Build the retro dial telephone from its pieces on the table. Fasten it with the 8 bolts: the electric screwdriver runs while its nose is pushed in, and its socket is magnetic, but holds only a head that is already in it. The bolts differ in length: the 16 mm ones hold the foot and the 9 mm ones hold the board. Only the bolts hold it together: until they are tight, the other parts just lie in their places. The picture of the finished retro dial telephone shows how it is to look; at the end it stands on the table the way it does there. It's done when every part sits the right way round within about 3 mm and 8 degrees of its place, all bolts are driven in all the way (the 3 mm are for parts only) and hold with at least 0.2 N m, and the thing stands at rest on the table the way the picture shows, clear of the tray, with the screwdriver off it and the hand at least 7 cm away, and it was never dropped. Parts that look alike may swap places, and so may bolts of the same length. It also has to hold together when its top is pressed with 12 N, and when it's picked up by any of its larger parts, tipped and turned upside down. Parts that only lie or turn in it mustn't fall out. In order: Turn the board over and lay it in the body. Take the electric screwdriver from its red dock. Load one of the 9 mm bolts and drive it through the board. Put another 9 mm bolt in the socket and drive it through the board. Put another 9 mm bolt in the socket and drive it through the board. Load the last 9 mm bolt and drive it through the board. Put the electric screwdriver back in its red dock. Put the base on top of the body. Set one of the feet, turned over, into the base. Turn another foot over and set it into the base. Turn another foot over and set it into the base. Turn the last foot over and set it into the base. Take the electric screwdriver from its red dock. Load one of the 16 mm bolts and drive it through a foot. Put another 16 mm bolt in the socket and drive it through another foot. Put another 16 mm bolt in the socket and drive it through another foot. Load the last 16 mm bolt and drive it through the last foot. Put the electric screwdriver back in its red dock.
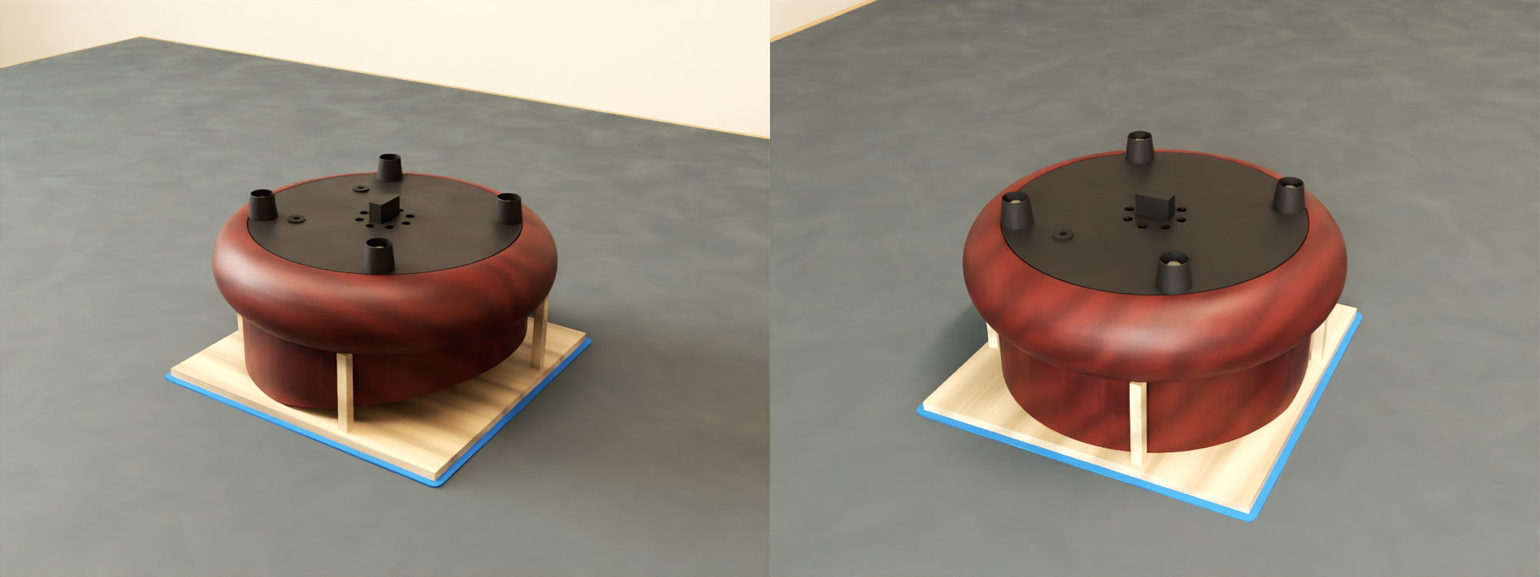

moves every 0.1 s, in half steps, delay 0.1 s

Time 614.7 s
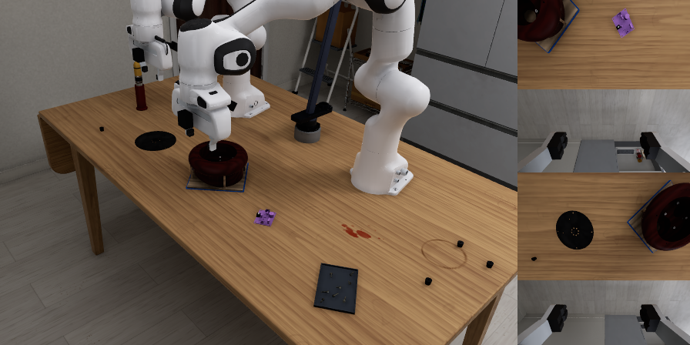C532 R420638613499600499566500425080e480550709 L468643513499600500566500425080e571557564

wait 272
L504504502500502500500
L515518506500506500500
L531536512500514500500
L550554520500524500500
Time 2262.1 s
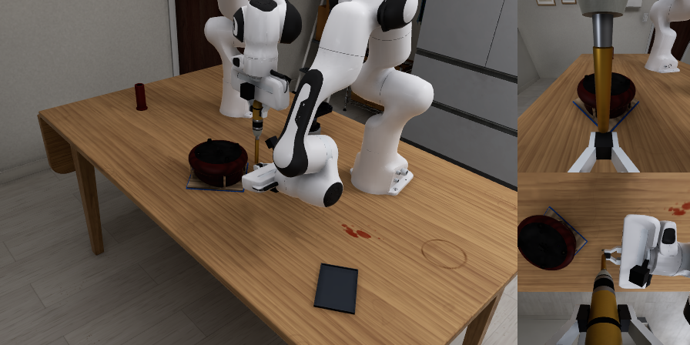C532 R504639547498600498566500425029e480568664 L504681547435518574575500566000e571563548

hold
hold
hold
hold
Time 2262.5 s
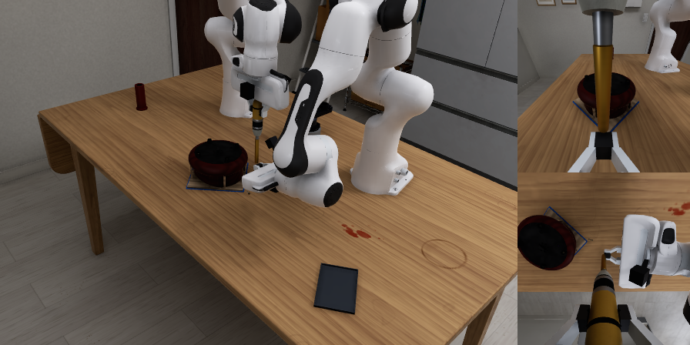C532 R504639547498600498566500425029e480567664 L504681547435518574575500566000e571563548

hold
R500496500
hold
R500496500
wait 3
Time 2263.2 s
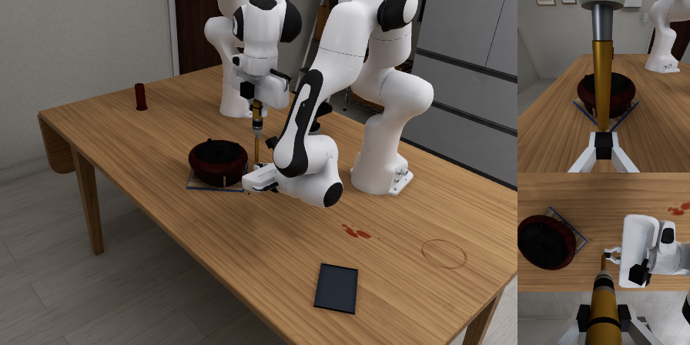C532 R504639547498600498566500425029e480567664 L504681547435518574575500566000e571563548

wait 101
R500498500 L500500500500500500516
R500486500 L508498491
R500470500 L520494480
R493458508 L526494471499500498500
R483458520 L527498470498500497500
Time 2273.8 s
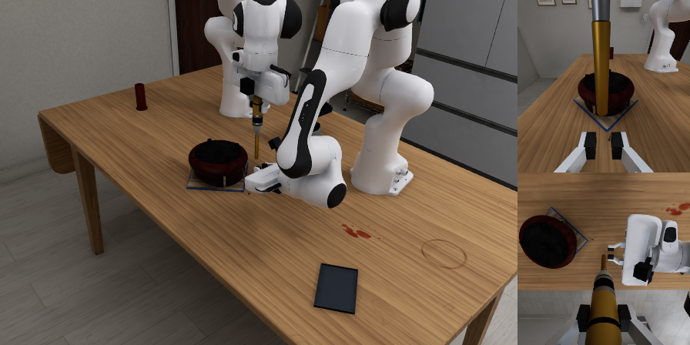C532 R504635548498600498566500425029e480567665 L507680544435518574575500566016e572562547

R463464540 L526518478486500488500
R447474560 L522542489471498474500
R434486572 L510564507457498460500
R430498577 L501578522448498451500
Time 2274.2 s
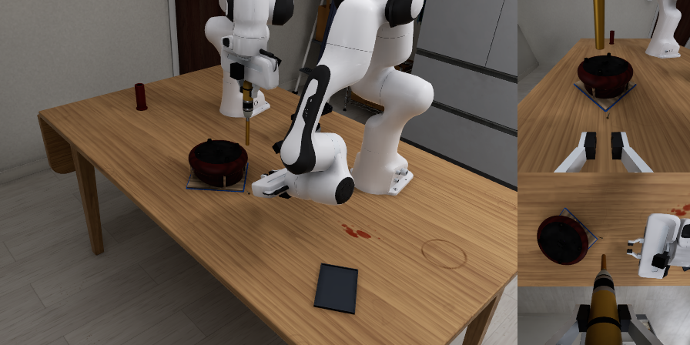C532 R495628557498600497566499425029e480561674 L512686540438536569574500567016e574561549

R427508577 L494576532447498452500
R429514576 L488564531452496459500
R429518576 L486546528466496471500
R432522576 L486532525
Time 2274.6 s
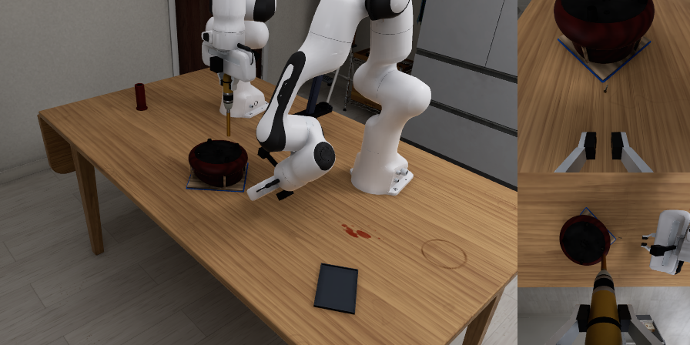C532 R481631574498600497566499425029e481553690 L510700546453573550573500568016e570559558

R432524573 L486524521
R433524570 L484518519
R444518562 L482514519
R457512550 L483514518
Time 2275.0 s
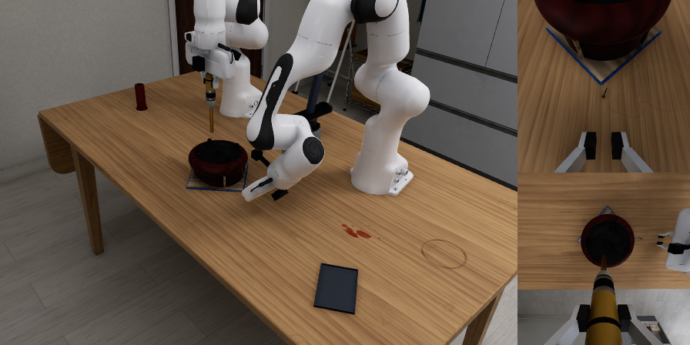C532 R467636589498600498566499425029e484550702 L507705550456577546573500569016e565561560

R476504531 L488510511
L495504506
L498500501
hold
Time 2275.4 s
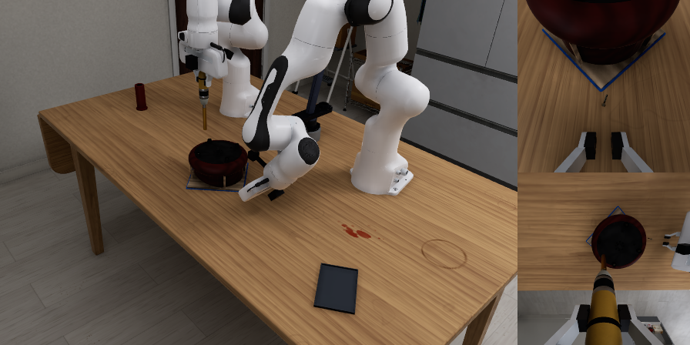C532 R462637594498600498566500425029e485550707 L505707552456577546573500569016e562562560

R500500500
hold
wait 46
L494502505500506500503
L485506514500516500500
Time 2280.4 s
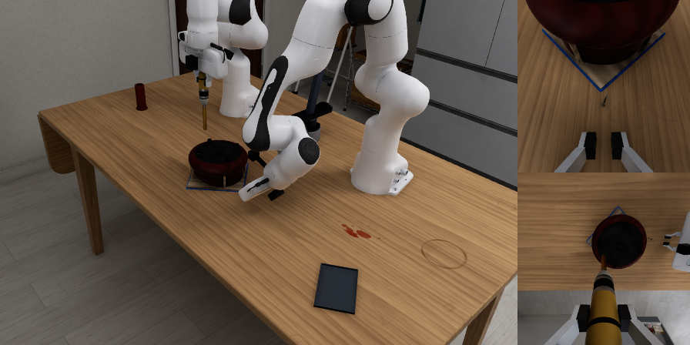C532 R462637594498600498566500425029e485550707 L505707552456577546573500569016e562562560

L478510521500522500500
L478512524500524500495
L480510523500524500500
L484510519500518500500
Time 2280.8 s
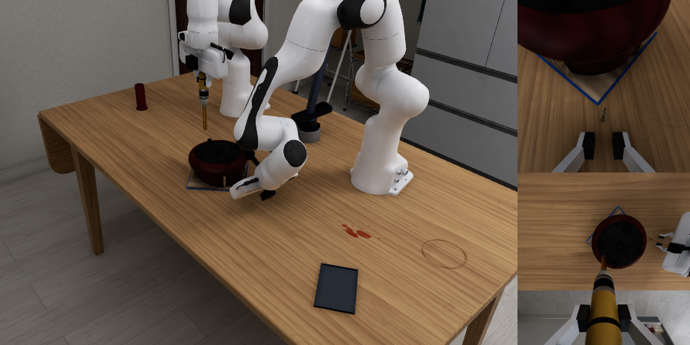C532 R462637594498600498566500425029e485550707 L501709557464577553583500556019e559565559

L488510514500512500500
L493510510
L493510508
L495510506
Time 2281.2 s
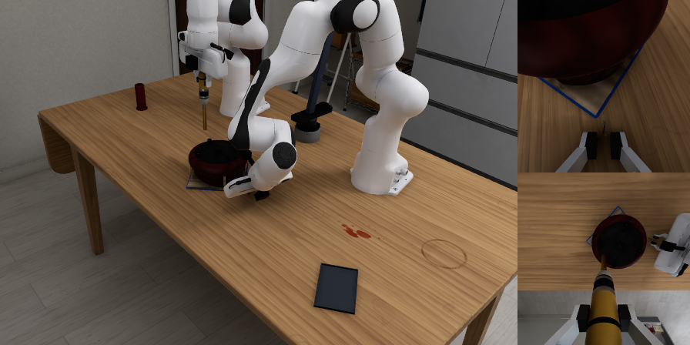C532 R462637595498600498566500425029e485550707 L499711560468577556587500549014e556567559

L496508505
hold
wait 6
L500502500
hold
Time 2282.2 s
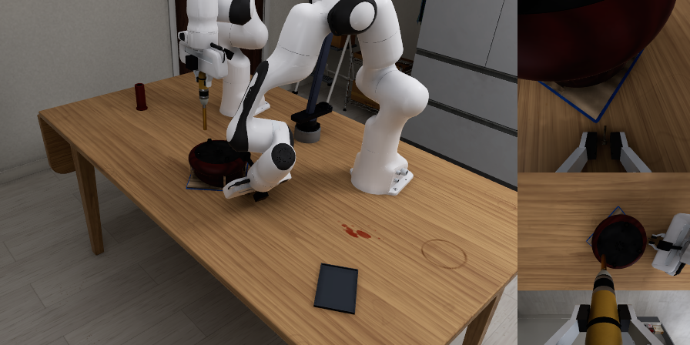C532 R462637594498600498566500425029e485550707 L498712560468577555587500550014e554568559

L500502500
L500502500
hold
hold
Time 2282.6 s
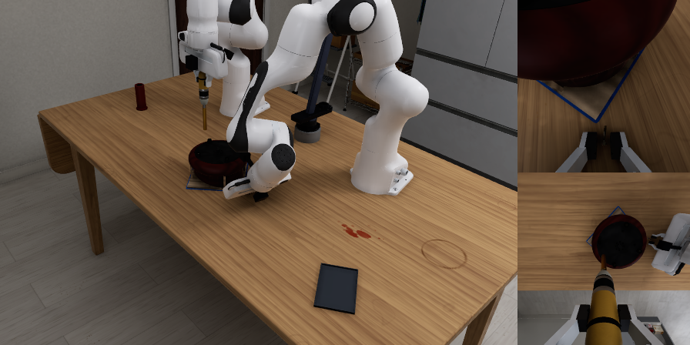C532 R462637595498600498566500425029e485550707 L498713560468577555587500550014e554568559

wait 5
L500500500500500500496
hold
L500500500500500500497
hold
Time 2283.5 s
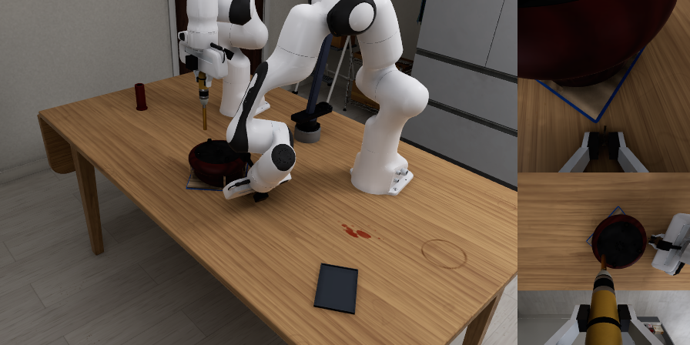C532 R462637595498600498566500425029e485550707 L498713560468577555587500550010e554568559

L500500500500500500497
hold
hold
L500500500500500500505
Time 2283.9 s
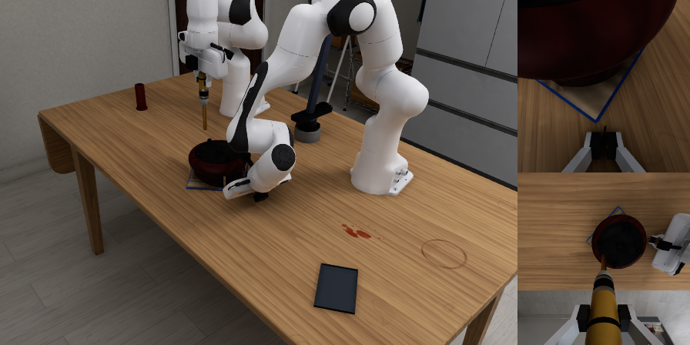C532 R462637595498600498566500425029e485550707 L498713560468577555587500550006e554568559

hold
hold
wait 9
L502494499
L504488492
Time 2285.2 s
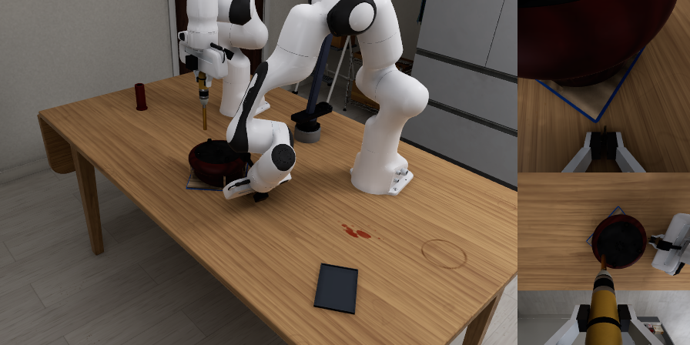C532 R462637594498600498566500425029e485550707 L498713560468577555587500550006e554568559

L512490479
L519498468
L521502462
L520500460
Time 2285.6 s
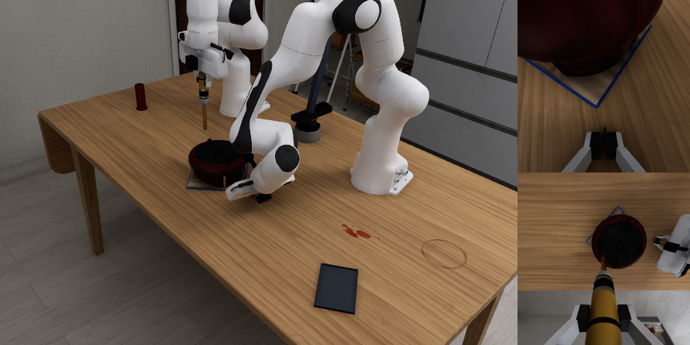C532 R462637595498600498566500425029e485550707 L501711556468577555587500550006e556567558

L521500462
L521500464
L515502474
L508504484
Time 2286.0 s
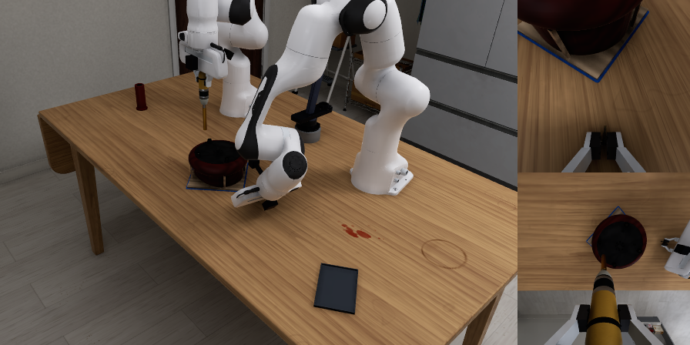C532 R462637595498600498566500425029e485550707 L505711548468577555587500550006e558567555

L502506493
L500506497
hold
hold
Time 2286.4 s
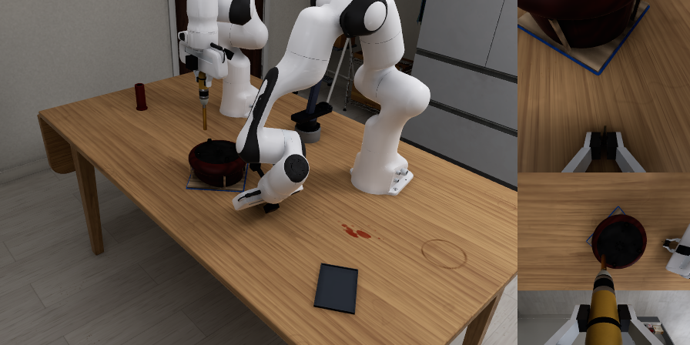C532 R462637594498600498566500425029e485550707 L506712546468577555587500550006e557568554

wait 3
L500500500500500500514
L500500500500500500508
hold
hold
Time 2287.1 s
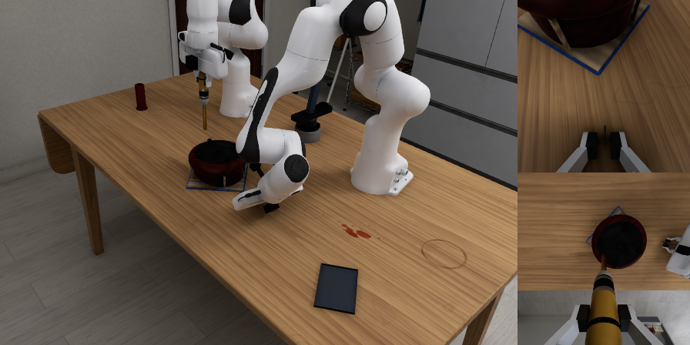C532 R462637594498600498566500425029e485550707 L506712546468577555587500550014e557568554

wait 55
L500486500
L500470500
L499462498497502502500
L500466500495508504500
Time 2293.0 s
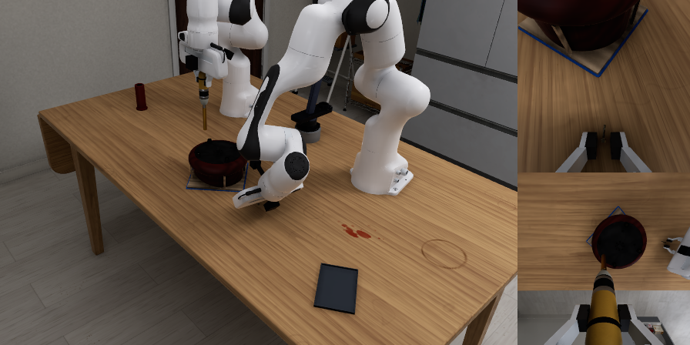C532 R462637595498600498566500425029e485550707 L506710546468577555587500550014e559566555

L500474500485524514500
L500480500474544522500
L500484503466558528500
L498486501464564529495
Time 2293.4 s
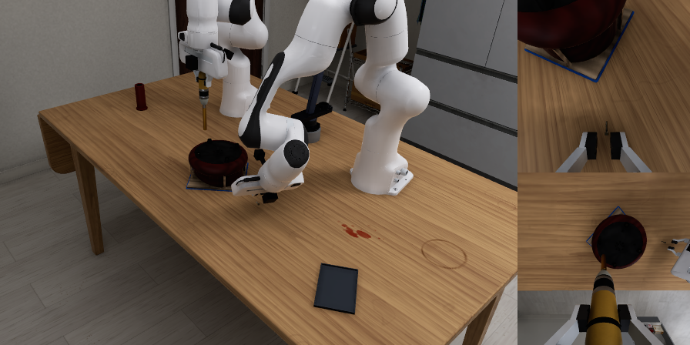C532 R462637595498600498566500425029e485550707 L506704546470580552593513533014e564562558

L500488500464566529500
L500488500464566529500
L501488502466568528500
L498488501466570525500
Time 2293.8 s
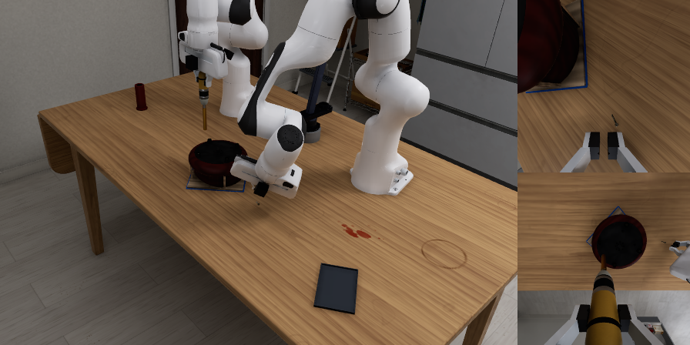C532 R462637594498600498566500425029e485550707 L506701546475586544591537481008e567559562

L498488501467570522500
L498488501468572521500
L501488502470572517500
L498488501472574516500
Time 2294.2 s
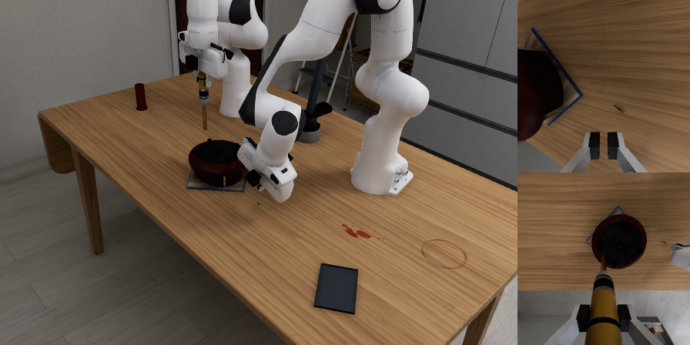C532 R462637594498600498566500425029e485550707 L505698547480592535559540430008e569557566

L497488502472574516500
L498488504474574515500
L498488507474576512500
L498490504476576508500
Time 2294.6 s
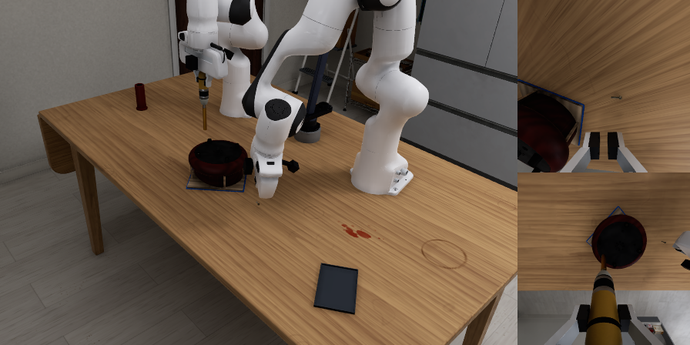C532 R462637595498600498566500425029e485550707 L505695547485596525508526404008e572556568

L498496507478576507500
L498500507479576506500
L498508507480578503500
L497512502481578502500
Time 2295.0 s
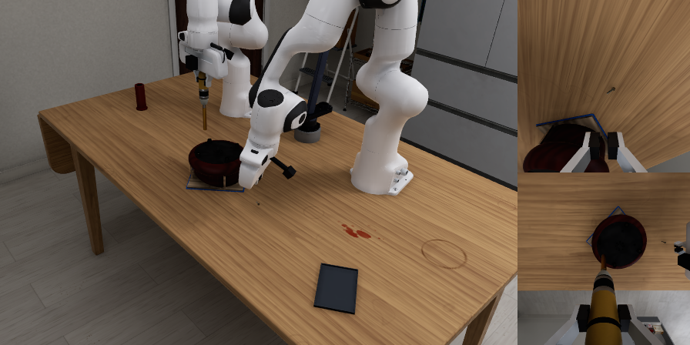C532 R462637594498600498566500425029e485550707 L505694549491598515452509413008e573555570

L500516503484568499500
L498516501487556500500
L501522502492534499500
L501528502
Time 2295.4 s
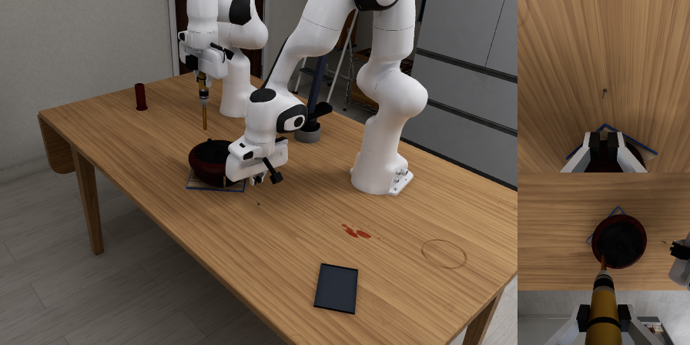C532 R462637595498600498566500425029e485550707 L504697549497600506415500447008e570556569

L501520502
L500508500
hold
hold
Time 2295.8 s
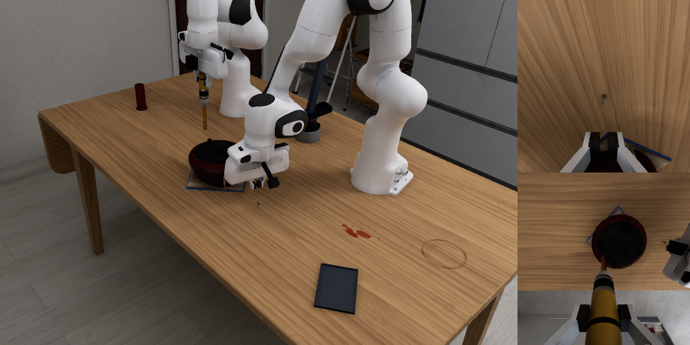C532 R462637595498600498566500425029e485550707 L504701549497600505412500452008e567558567

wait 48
L500506500500502500500
L502526499500508500500
L503544498500512500500
L505548496500514500500
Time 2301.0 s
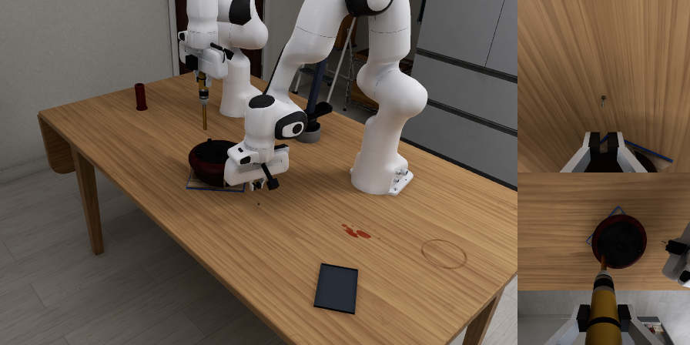C532 R462637595498600498566500425029e485550707 L504703549497600505411500454008e565559566

L502540496500510500500
L500528497e474518492
L500518500
L500512500
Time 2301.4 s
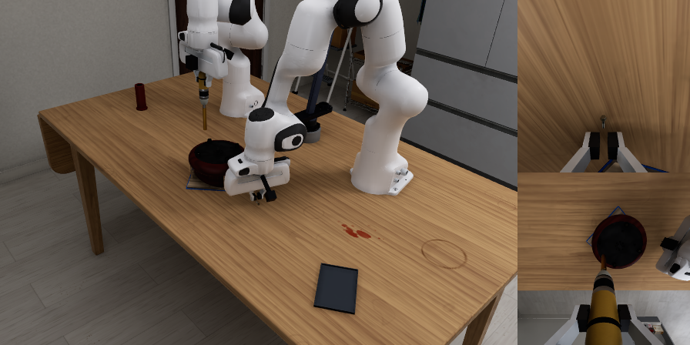C532 R462637595498600498566500425029e485550707 L505712548498600505408500460008e558564563

L502512499
L500506500
hold
hold
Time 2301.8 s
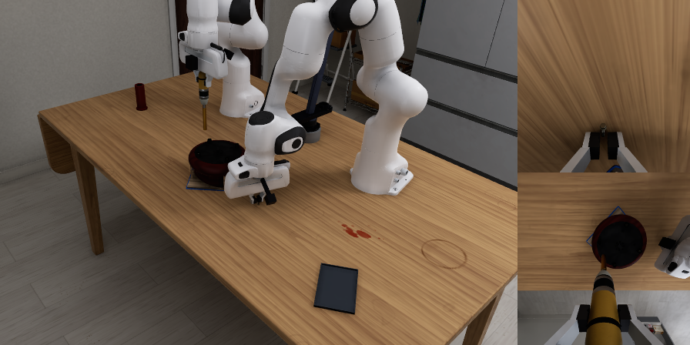C532 R462637595498600498566500425029e485550707 L505714548498600505408500460008e556566562

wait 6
L500502500
hold
hold
hold
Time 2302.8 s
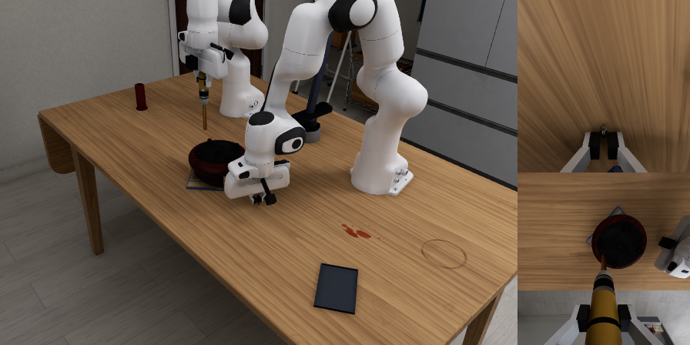C532 R462637595498600498566500425029e485550707 L505714549498600505408500460008e555566562

hold
hold
L500502500
hold
hold
hold
L500502500
hold
L500500500
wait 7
L500500500500502500492
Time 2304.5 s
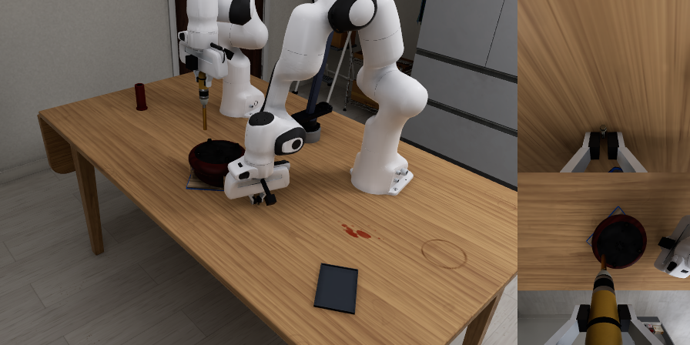C532 R462637595498600498566500425029e485550707 L505714549498600505408500460008e555566562

hold
hold
hold
hold
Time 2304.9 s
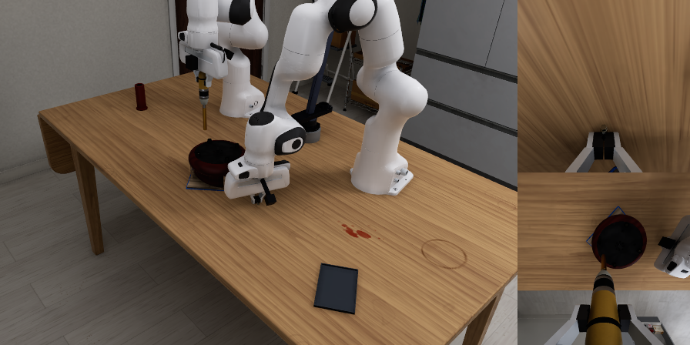C532 R462637595498600498566500425029e485550707 L505714548498600505408500461001e555566562

hold
hold
hold
hold
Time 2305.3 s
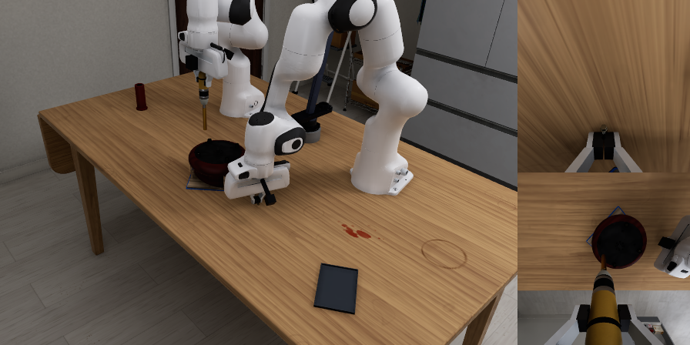C532 R462637595498600498566500425029e485550707 L505714549498600505408500461001e555566562

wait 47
L500488500501498502500
L502474499501494502500
L500466497507478502500
L500468497515458506500
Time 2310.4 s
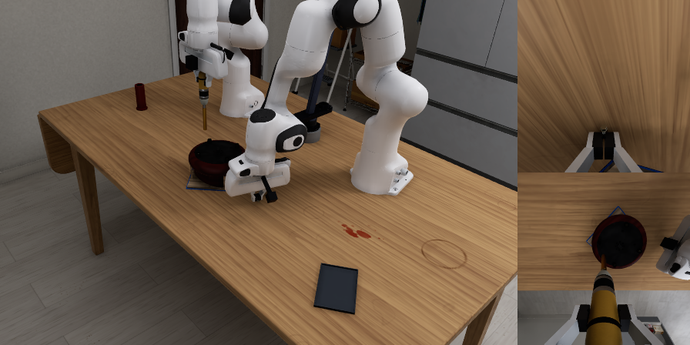C532 R462637595498600498566500425029e485550707 L505711548497600506409499457002e558564562

L500472497523442508500
L503474498529430508500
L502476496533426508500
L502478496536426505500
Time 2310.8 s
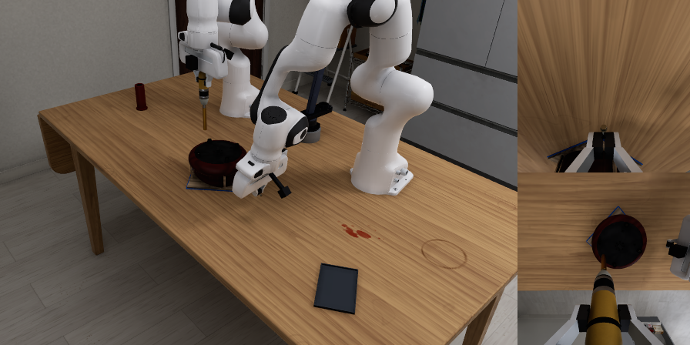C532 R462637595498600498566500425029e485550707 L506705548486597518437505423002e566561558

L502478496540428500500e527492490
L502478496542428496500
L501476494545430494500
L502478493547432492500
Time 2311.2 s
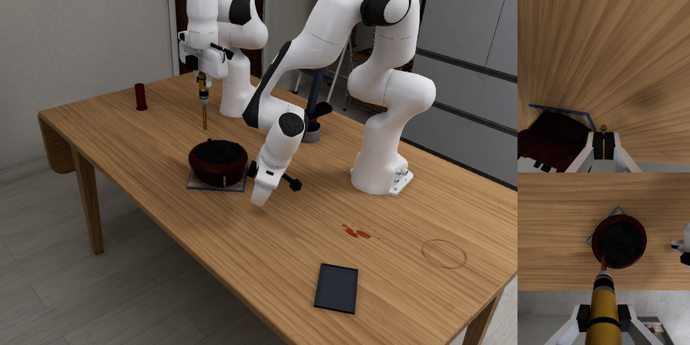C532 R462637594498600498566500425029e485550707 L506701547472590534484530406002e572559555

L504478492549434488500
L505478494550436487500
L506476491554438485500
L506476491557442482500
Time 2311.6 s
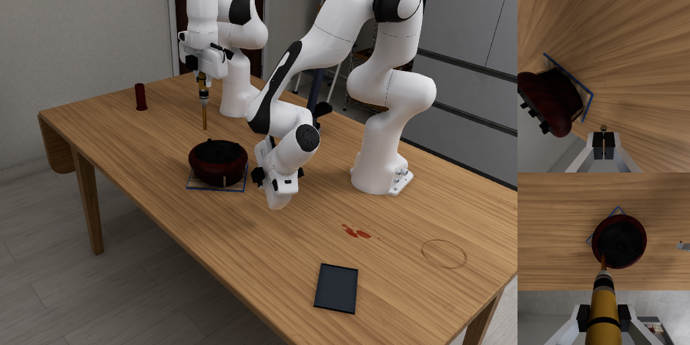C532 R462637595498600498566500425029e485550707 L507696546460578547531560426002e576558555

L504478492558446481500
L504478492559448478500
L506478491562450476500
L506478491564454475500
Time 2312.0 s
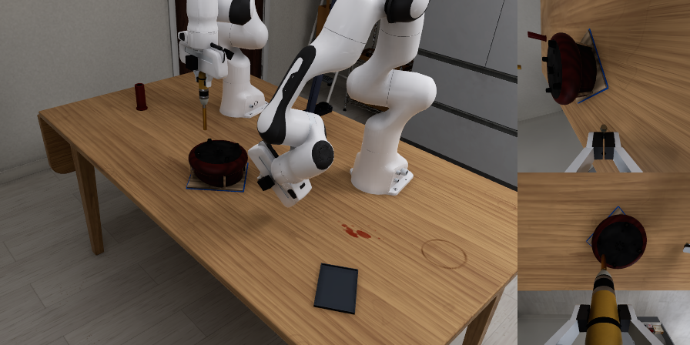C532 R462637595498600498566500425029e485550707 L508691544449563558563574475002e580557552

L506478491567458472500
L504476492567462470500
L504476492567466470500
L504476495569470468500
